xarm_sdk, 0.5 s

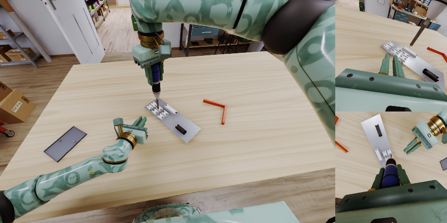R 547 -8 255, 1 0 -100, -53 85 0, 33. L 506 67 71, 89 -35 -31, -34 -94 7, 11. Base. Camera 179 -9 520, 62 -8 -78, -12 -99 0
right.set_servo_cartesian([547.0, -8.4, 255.0, -179.8, 0.2, -147.7])
right.set_gripper_position(255)
left.set_servo_cartesian([505.7, 67.3, 70.5, 166.9, -71.5, -7.5])
left.set_gripper_position(83)
base.move(0.0, 0.0, 0.0)

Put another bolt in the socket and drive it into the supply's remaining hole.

right.set_servo_cartesian([612.2, -46.2, 215.6, -179.6, 0.2, -126.3])
right.set_gripper_position(177)
left.set_servo_cartesian([537.4, 185.7, 62.9, 162.5, -50.4, 21.5])
base.move(0.0, 0.2, 0.0)
